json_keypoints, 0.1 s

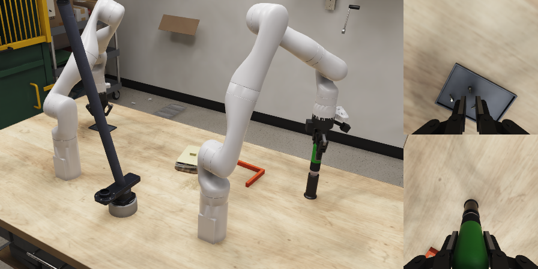R 449 -528 190, 0 0 -100, -86 -50 -1, 36. L 443 524 48, 0 0 -100, 52 -86 0, 13. Camera -912 -861 917, 77 46 -45, 52 -85 2
{"right": {"points": [448.0, -528.2, 310.5, 472.5, -513.6, 190.6, 424.5, -541.7, 190.3]}, "left": {"points": [443.2, 523.9, 167.5, 451.8, 509.5, 47.6, 434.6, 538.0, 47.5]}}

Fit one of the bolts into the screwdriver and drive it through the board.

{"right": {"points": [448.2, -528.1, 310.2, 468.3, -516.0, 190.3, 428.8, -539.1, 190.1]}, "left": {"points": [442.1, 524.0, 153.5, 449.9, 511.4, 33.6, 434.2, 536.3, 33.5]}}
